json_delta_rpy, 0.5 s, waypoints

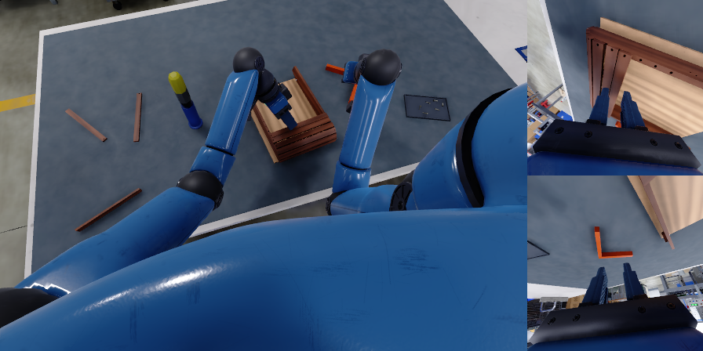R 525 -425 144, 58 -28 -77, 43 90 0, 30. L 470 -211 80, -27 -45 -85, 92 12 -36, 24. Base. Camera 85 -17 705, 35 -10 -93, -28 -96 0

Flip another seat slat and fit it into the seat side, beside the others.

{"right": {"position": {"x": -0.1, "y": 0.4, "z": 0.2}}, "left": {"position": {"x": -0.6, "y": 88.5, "z": 13.6}, "rotation": {"roll": -1.7, "pitch": -3.6, "yaw": 11.9}, "grip": 0.50}, "base": {"forward": 0.0, "left": 0.1, "turn_left": 0.0}}
